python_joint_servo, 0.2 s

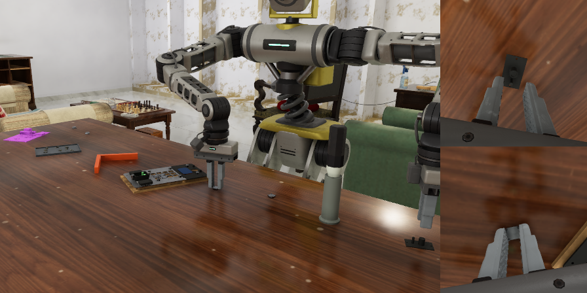R joints 76 9 -101 81 -102 75 57, 424 16 778, -1 1 -100, 32 -95 -1, 16. L joints 105 82 -129 84 -85 66 113, 373 533 822, 0 0 -100, 92 39 0, 25. Torso joints 389. Base. Camera 1239 701 1194, -74 -61 -28, -64 77 2
right.servo_j([1.327, 0.154, -1.770, 1.415, -1.773, 1.303, 0.989])
right.gripper.move(0.016)
left.servo_j([1.835, 1.431, -2.254, 1.463, -1.481, 1.155, 1.969])
left.gripper.move(0.025)
torso.move(0.389)
base.move(0.000, 0.000, 0.000)

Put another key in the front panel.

right.servo_j([1.326, 0.152, -1.771, 1.410, -1.771, 1.304, 0.986])
right.gripper.move(0.010)
